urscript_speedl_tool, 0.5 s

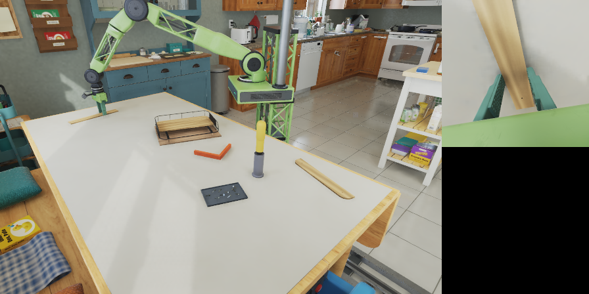R -747 594 1591, 0 100 1, -72 -1 69, 44. Base. Camera 600, 0 47 89, 100 1 0

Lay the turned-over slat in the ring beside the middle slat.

speedl(in_tool([-0.002, 0.003, -0.109, 0.00, 0.00, 0.00]), a=5)
rq_move(172)
set_base([0.000, 0.000, 0.000])
